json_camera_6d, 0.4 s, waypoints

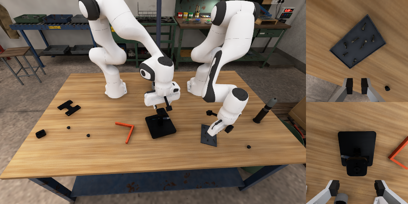R 51 20 808, -1 72 69, -95 21 -23, 65. L 384 166 806, -1 72 69, 83 -37 41, 15. Camera 770, 1 -72 -69
{"right": {"position": [0.051, 0.020, 0.808], "rotation": [0.313, 0.662, -0.681, -0.950, 0.208, -0.233], "gripper": 0.065}, "left": {"position": [0.384, 0.166, 0.806], "rotation": [-0.551, -0.580, 0.600, 0.834, -0.372, 0.407], "gripper": 0.015}}

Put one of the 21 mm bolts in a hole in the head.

{"right": {"position": [0.016, 0.016, 0.798], "rotation": [0.271, 0.671, -0.691, -0.963, 0.179, -0.204], "gripper": 0.065}, "left": {"position": [0.383, 0.156, 0.796], "rotation": [-0.456, -0.613, 0.645, 0.890, -0.328, 0.317], "gripper": 0.015}}
